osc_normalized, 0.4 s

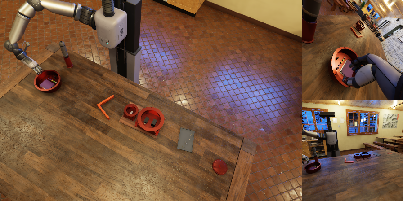R 452 -318 107, -9 0 -100, 11 99 -1, 30, tips 13 18 104, 18 60 105, 3 61 105, -10 61 102. Base. Camera 883 651 1168, -50 -17 -85, -47 88 10

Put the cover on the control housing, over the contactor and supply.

[-0.011, -0.051, -0.147, 0.015, 0.001, 0.000, 0.25, 0.000, 0.000, 0.000, 0.000, 0.000, 0.000, 0.000, 0.000, 0.000, 0.000, 0.000, 0.000, 0.000, 0.000, 0.000]
